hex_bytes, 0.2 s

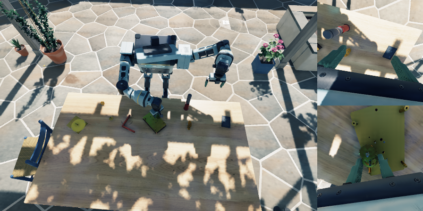R -10 1338 679, 1 100 0, -77 1 -64, 37. L 433 1070 803, 0 100 0, 100 0 -6, 110. Base. Camera 2187, 0 86 50, 100 0 0

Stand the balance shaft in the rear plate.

7E77F284A7FC7F37F3C17800800800800800800000800800800
